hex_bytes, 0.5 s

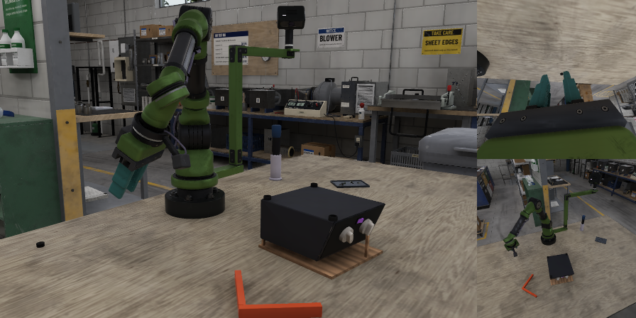R -222 213 783, -47 84 27, -37 9 -92, 28. Camera 378, 0 20 98, 100 0 0

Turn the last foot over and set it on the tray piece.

473833C928E85F29ACB2A
